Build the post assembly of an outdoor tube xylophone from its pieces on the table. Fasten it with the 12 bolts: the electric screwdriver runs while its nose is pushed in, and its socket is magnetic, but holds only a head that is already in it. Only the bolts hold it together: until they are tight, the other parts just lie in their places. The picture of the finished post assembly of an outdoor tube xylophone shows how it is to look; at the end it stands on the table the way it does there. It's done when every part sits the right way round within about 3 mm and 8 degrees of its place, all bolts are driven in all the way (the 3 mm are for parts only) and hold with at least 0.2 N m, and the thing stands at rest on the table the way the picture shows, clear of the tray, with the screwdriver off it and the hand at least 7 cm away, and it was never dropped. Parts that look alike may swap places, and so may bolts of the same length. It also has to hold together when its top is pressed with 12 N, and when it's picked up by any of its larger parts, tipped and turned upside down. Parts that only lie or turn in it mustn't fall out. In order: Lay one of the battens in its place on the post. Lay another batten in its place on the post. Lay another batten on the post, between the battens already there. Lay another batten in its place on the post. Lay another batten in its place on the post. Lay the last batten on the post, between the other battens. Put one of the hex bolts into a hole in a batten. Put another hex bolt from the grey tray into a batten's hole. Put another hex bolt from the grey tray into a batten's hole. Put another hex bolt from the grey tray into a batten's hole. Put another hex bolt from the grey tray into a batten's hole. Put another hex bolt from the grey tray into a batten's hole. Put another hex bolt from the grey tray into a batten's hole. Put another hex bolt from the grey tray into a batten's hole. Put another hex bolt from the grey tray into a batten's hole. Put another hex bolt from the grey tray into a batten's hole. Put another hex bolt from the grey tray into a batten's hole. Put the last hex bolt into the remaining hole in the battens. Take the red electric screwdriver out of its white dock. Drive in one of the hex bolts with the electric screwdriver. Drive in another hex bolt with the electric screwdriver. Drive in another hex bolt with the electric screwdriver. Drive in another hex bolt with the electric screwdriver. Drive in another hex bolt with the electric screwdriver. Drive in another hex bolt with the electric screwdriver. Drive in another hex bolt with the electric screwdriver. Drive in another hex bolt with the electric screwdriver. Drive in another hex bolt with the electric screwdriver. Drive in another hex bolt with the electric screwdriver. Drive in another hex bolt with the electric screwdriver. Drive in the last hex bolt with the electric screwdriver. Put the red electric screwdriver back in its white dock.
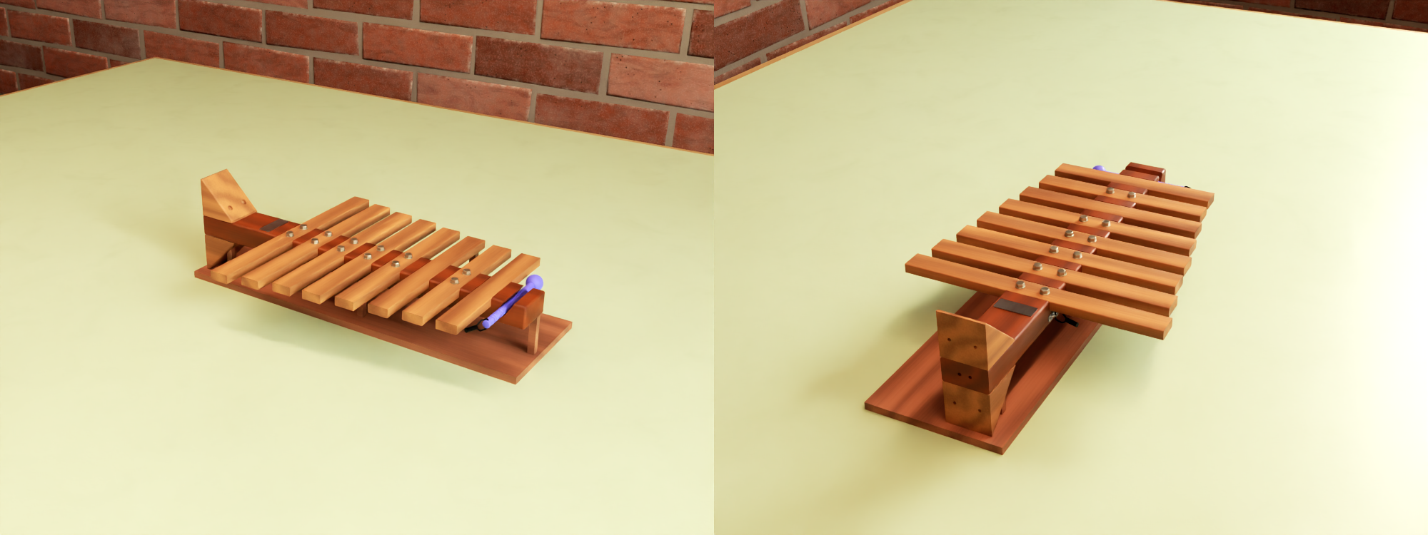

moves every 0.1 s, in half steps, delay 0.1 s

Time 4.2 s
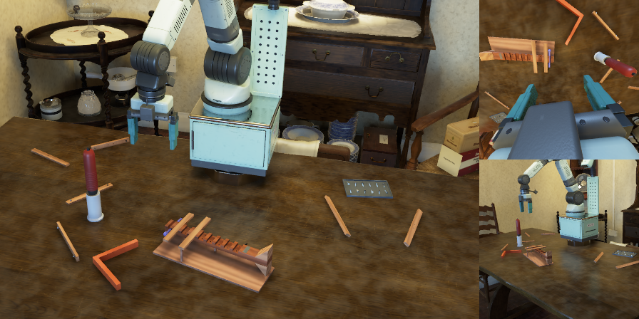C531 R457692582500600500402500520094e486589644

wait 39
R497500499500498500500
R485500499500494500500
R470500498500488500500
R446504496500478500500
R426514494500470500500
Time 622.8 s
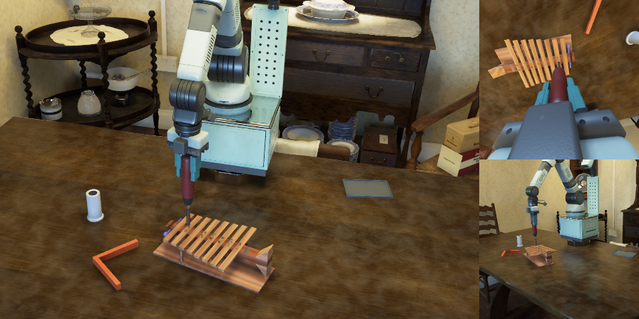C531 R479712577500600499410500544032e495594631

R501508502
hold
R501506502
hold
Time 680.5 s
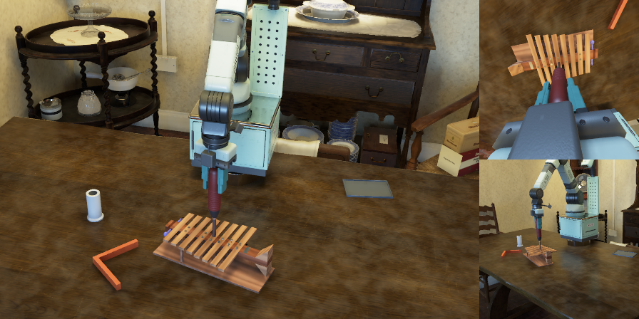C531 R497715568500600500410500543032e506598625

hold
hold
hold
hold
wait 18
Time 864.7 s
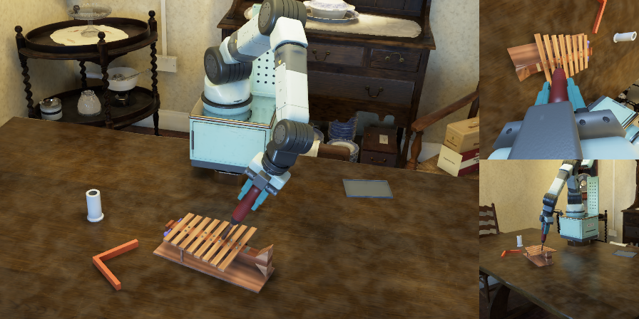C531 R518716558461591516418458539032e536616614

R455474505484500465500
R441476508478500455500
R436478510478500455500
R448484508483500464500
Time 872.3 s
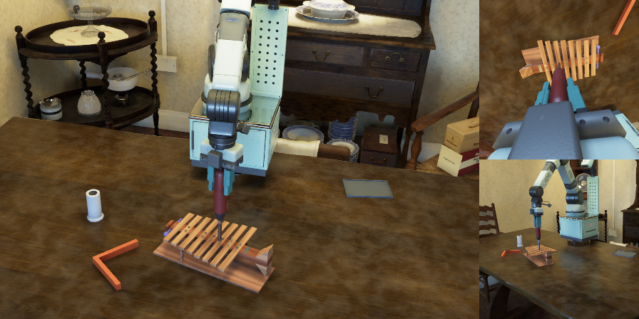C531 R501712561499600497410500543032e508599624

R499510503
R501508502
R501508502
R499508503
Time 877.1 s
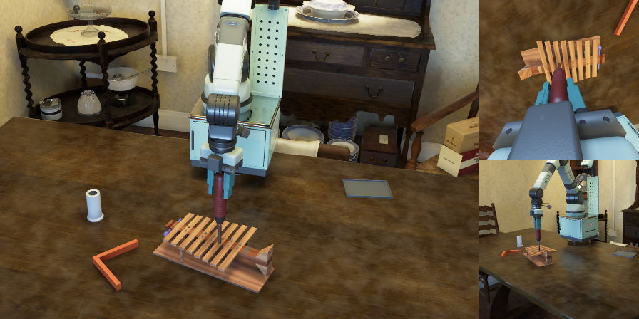C531 R501714561499600497410500543032e508600622

R501508504
hold
hold
hold
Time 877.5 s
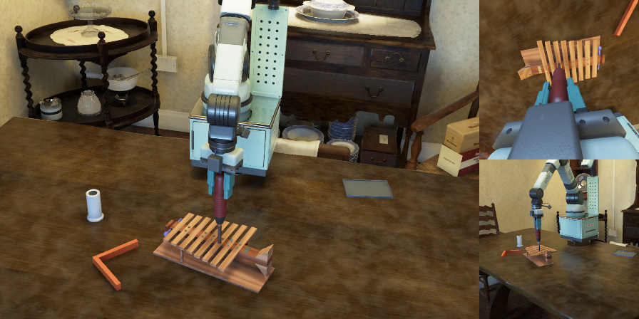C531 R501714561499600497410500543032e508600622

hold
hold
hold
hold
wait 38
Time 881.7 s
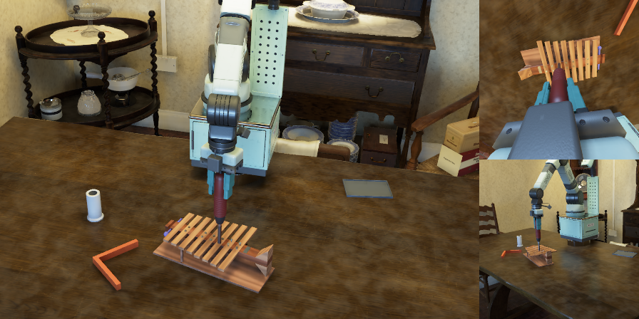C531 R501714561499600497410500543032e508600622

hold
hold
hold
hold
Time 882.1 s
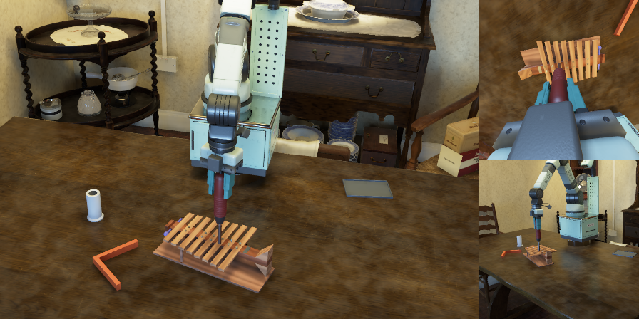C531 R501714561499600497410500543032e508600622

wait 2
R503506501
R512504498504500505500
R525506491508500512500
R537510485512500521500
R544512480516500526500
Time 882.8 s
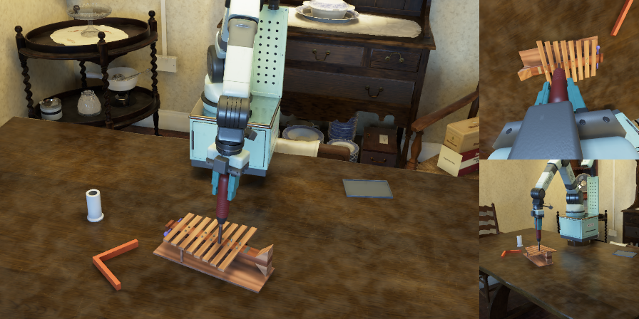C531 R504714560491600500410492543032e512601621

R552516478517500532500
R552522478517500532500
R547522482516500526500
R536520488510500518500
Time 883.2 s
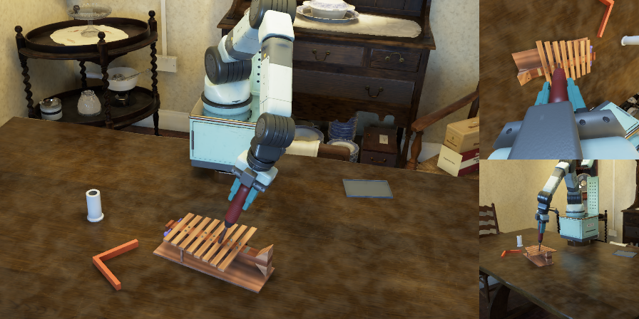C531 R514716555465593513416463540032e529612615

R521510495507502508500
R508500499
R495486504499502490500
R490476508497500484500
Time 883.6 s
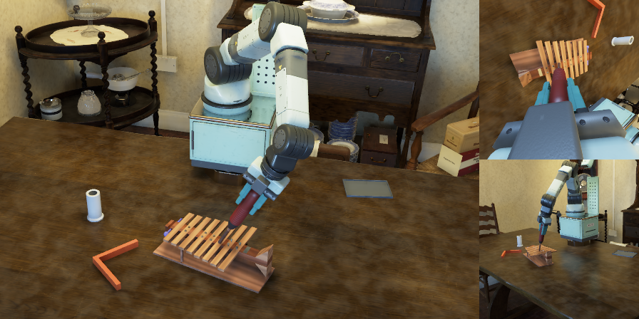C531 R517717554459590516419456539032e536619611

R475470513491500474500
R457470521482500462500
R447472525478500455500
R448478522479500457500
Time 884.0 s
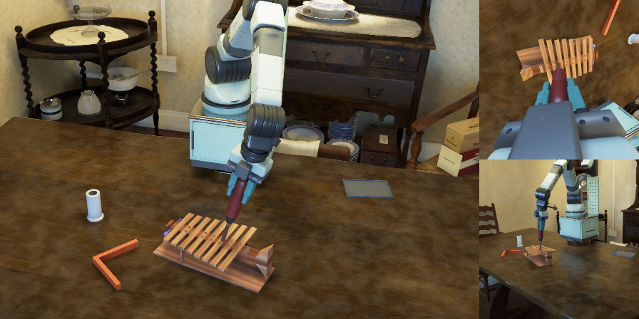C531 R511712557481598507412480542032e525608617

R461488516486502471500
R481496507493502486500
R496500501
hold
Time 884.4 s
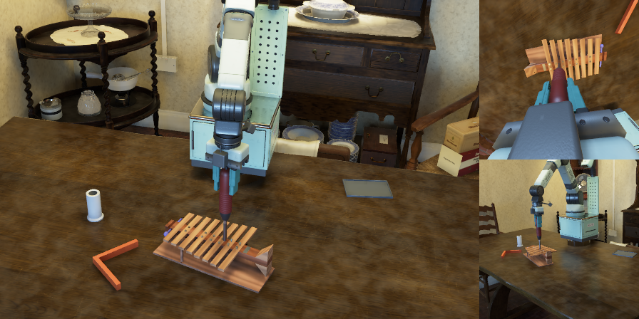C531 R504710560500600497410501544032e510599624

hold
hold
hold
R500498500
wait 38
R504500501496500501500
R512500504494498502500
R515500507492498503500
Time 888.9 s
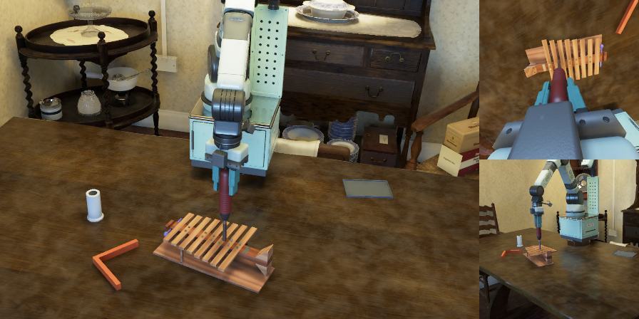C531 R504710560499600497410501544032e510599624

R517498507491500505500
R513500506
R510502503496500501500
hold
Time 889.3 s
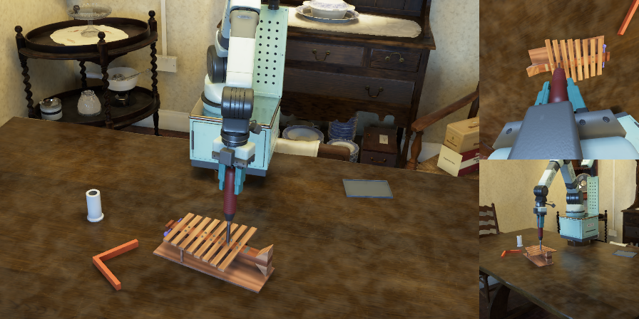C531 R508711561496600491410500543032e513597626

R502500499498500501500
hold
hold
hold
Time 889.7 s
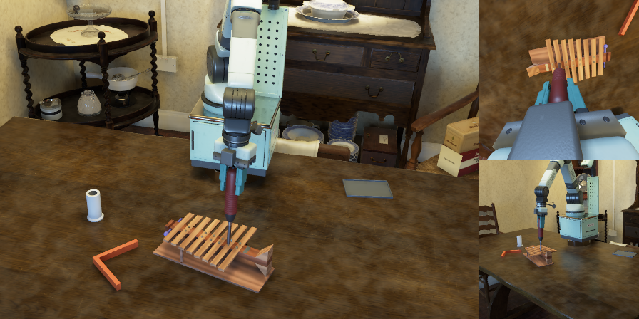C531 R508711561496599490410501543032e513597627

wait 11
R501498502
hold
R501498502
hold
hold
hold
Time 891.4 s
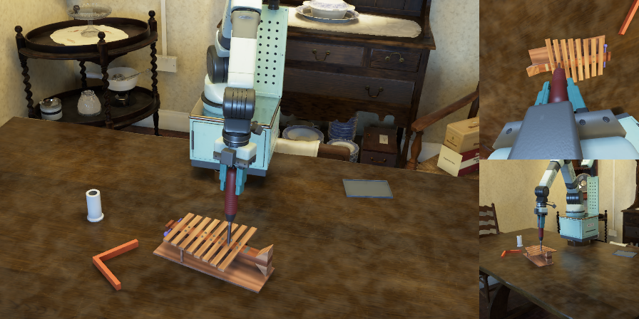C531 R508711561496599490410501543032e513597627

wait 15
R498500501
R499504503
R501508502
R501510502
R501510502
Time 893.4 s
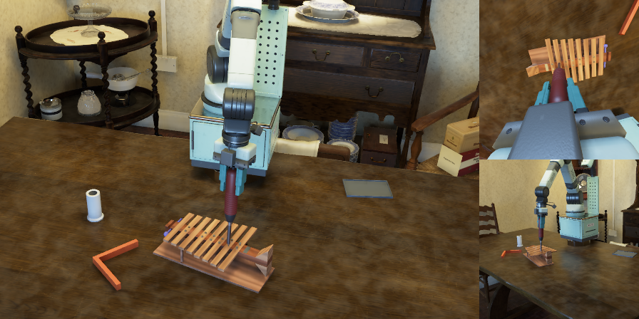C531 R508712562496599490410501543032e513597627

R499510503
R499508503
hold
R501506502
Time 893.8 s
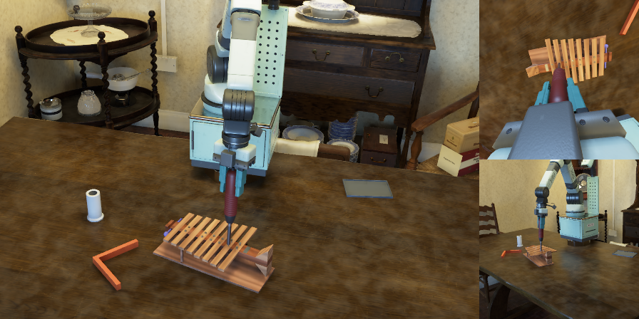C531 R508713562496599489410501543032e513598626

hold
R501504502
R501500502
R501498502
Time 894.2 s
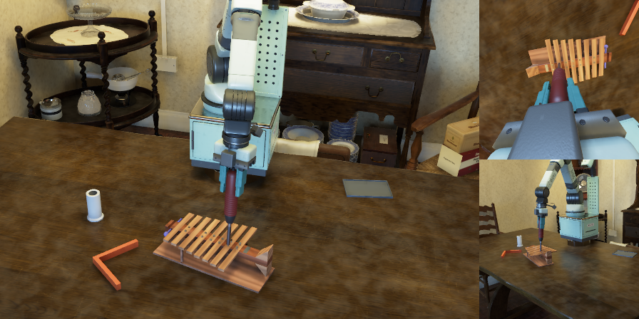C531 R508712561496599489410501543032e513598626

hold
hold
hold
hold
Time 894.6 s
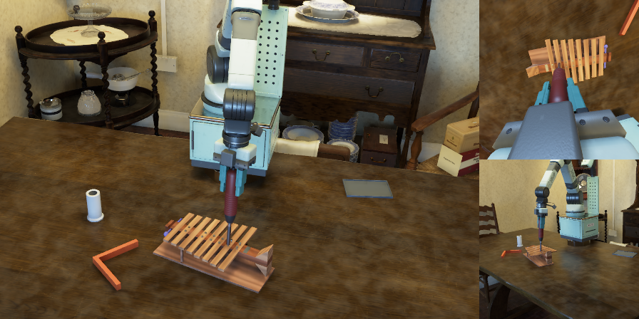C531 R508712561496599489410501543032e513597627

hold
hold
hold
hold
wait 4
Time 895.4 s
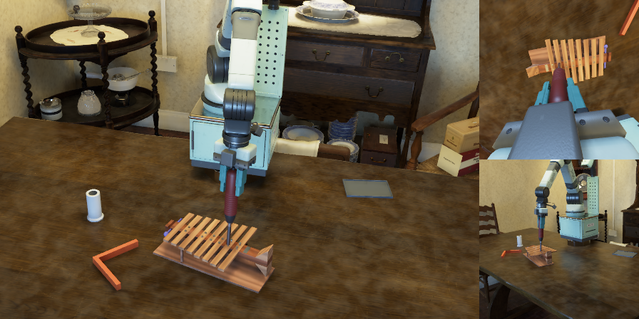C531 R508712561496599489410501543032e513597627

R497502499504500499500
R497500497506500498500
R495500493508500497500
R495502491508500497500
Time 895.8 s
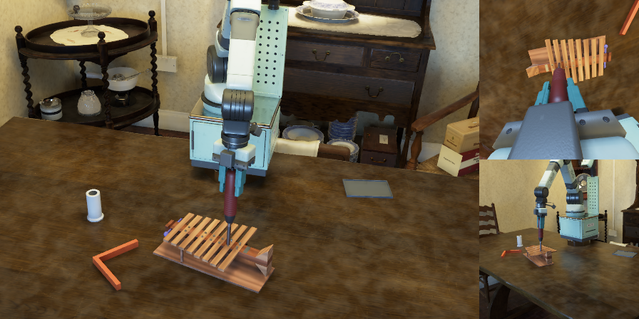C531 R508712561497600491410501543032e513598626

R495502491508500497500
R495504493508500497500
R495506493508500497500
R497506497
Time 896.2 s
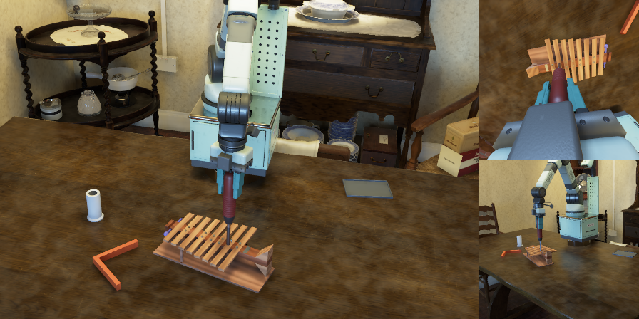C531 R507712559499600496410501543032e511600623

R498506501
R501506502
R501506502
R501506502
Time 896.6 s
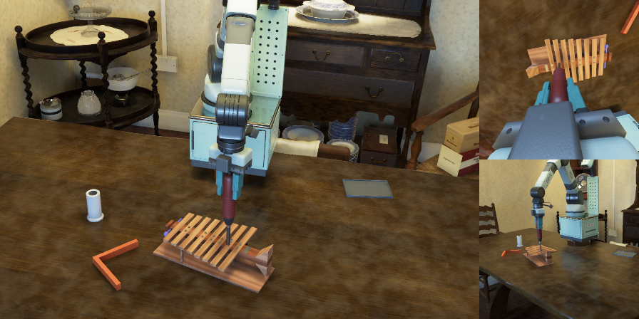C531 R507713558499600497410501543032e510600622

hold
hold
hold
R501506502
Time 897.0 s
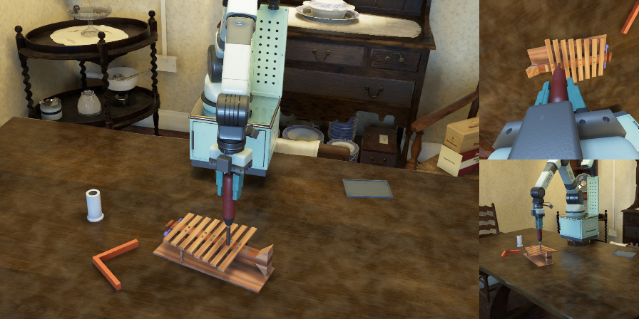C531 R507713559499600497410501543032e511601622

hold
R501506502
hold
R499506503
